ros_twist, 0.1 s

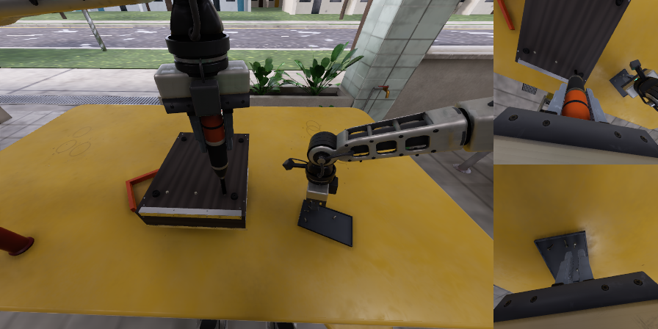R 389 -209 34, -8 -18 -98, 93 -37 0, 11. L 353 54 295, 1 0 -100, 16 -99 0, 34. Base. Head 0 45. Camera 121 0 475, 71 0 -71, 0 -100 0

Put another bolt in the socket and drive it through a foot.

right_twist: {linear: {x: 0.003, y: -0.002, z: -0.032}, angular: {x: -0.27, y: 0.11, z: -0.11}}
right_gripper: {position: 0.011}
left_twist: {linear: {x: -0.001, y: -0.011, z: -0.010}, angular: {x: 0.00, y: 0.00, z: 0.00}}
left_gripper: {position: 0.024}
cmd_vel: {linear: {x: 0.000, y: 0.000}, angular: {z: 0.00}}
head: {pan: 0.00, tilt: 0.00}
